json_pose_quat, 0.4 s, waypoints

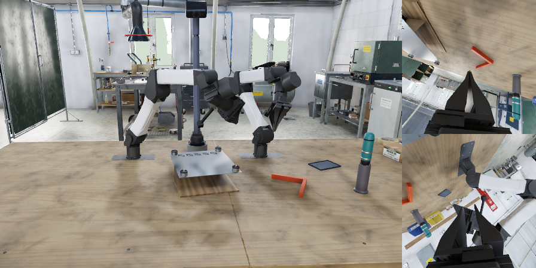R 230 142 214, -54 70 -47, -83 -36 42, 23. L 221 313 170, 60 -19 -78, 7 98 -19, 1. Camera 1451 -45 502, -96 4 -27, 4 100 0
{"right": {"position": [0.230, 0.142, 0.214], "rotation": [0.106, -0.653, 0.555, 0.505], "gripper": 0.023}, "left": {"position": [0.221, 0.313, 0.170], "rotation": [0.317, 0.003, 0.943, -0.100], "gripper": 0.001}}

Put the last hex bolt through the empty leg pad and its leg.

{"right": {"position": [0.238, 0.150, 0.236], "rotation": [0.137, -0.648, 0.477, 0.578]}, "left": {"position": [0.206, 0.263, 0.196], "rotation": [0.345, 0.118, 0.917, -0.161], "gripper": 0.000}}
